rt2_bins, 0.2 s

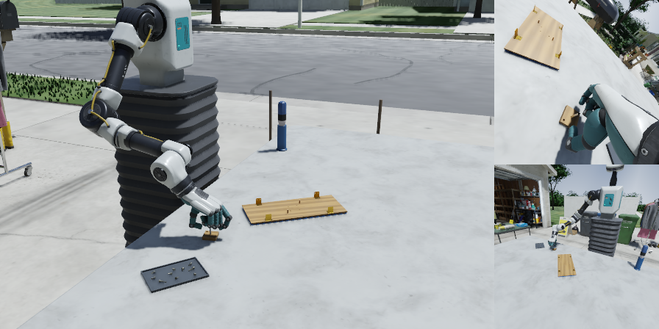R 399 -436 22, 2 1 -100, 97 25 3, 30, tips 15 16 107, 16 78 107, 6 44 74, -10 40 66, -21 39 59. Base. Camera 1028 -1511 692, -40 84 -35, 91 42 -1

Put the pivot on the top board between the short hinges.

0 128 128 118 128 128 129 176 128 128 128 128 128 128 128 128 128 128 128 128 128 128 128 128 128 128
